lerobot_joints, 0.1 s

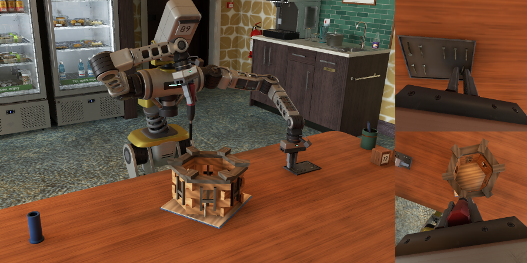R joints 122 33 -82 118 -68 89 -124, 339 -55 386, 25 16 -96, 53 -85 0, 30. L joints 55 74 -77 90 81 -69 5, 397 445 20, 0 0 -100, -19 -98 0, 12. Torso joints 396. Base. Camera 1688 -857 827, -80 49 -34, 52 85 1
{"right_j1.pos": 122.3, "right_j2.pos": 33.5, "right_j3.pos": -82.2, "right_j4.pos": 118.0, "right_j5.pos": -68.0, "right_j6.pos": 89.2, "right_j7.pos": -123.8, "right_grip.pos": 27, "left_j1.pos": 55.1, "left_j2.pos": 73.9, "left_j3.pos": -77.4, "left_j4.pos": 89.8, "left_j5.pos": 80.5, "left_j6.pos": -69.0, "left_j7.pos": 5.2, "left_grip.pos": 11, "t1.pos": 395.8, "forward.pos": 0.0, "left.pos": 0.0, "turn_left.pos": 0.0}

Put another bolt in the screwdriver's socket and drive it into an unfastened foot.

{"right_j1.pos": 122.3, "right_j2.pos": 33.4, "right_j3.pos": -82.1, "right_j4.pos": 117.9, "right_j5.pos": -67.9, "right_j6.pos": 89.3, "right_j7.pos": -123.8, "right_grip.pos": 0, "left_j1.pos": 55.1, "left_j2.pos": 73.9, "left_j3.pos": -77.4, "left_j4.pos": 89.8, "left_j5.pos": 80.5, "left_j6.pos": -69.0, "left_j7.pos": 5.3, "left_grip.pos": 11, "t1.pos": 396.0, "forward.pos": 0.0, "left.pos": 0.0, "turn_left.pos": 0.0}
